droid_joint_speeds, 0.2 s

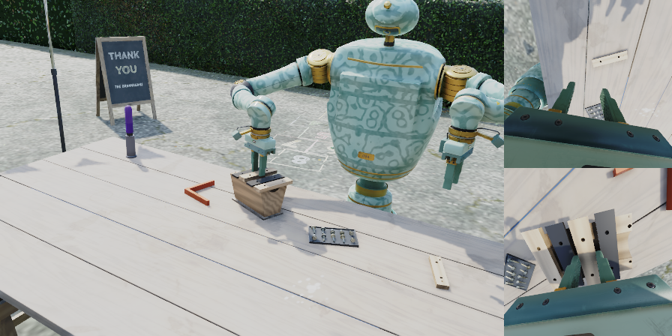R joints 63 54 -64 109 109 -115 -70, 451 -275 137, 0 0 -100, -38 -93 0, 30. L joints 81 65 -69 119 128 -121 -7, 419 308 237, 0 0 -100, 99 -17 0, 48. Torso joints 324. Base. Camera 1633 385 692, -80 -46 -38, -52 86 4

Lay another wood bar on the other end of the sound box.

[-0.04, -0.01, 0.00, -0.02, -0.06, 0.04, -0.04, 0.82, 0.00, 0.00, 0.00, 0.00, 0.00, 0.00, 0.00, 0.57, 0.000, 0.000, 0.000, 0.00]
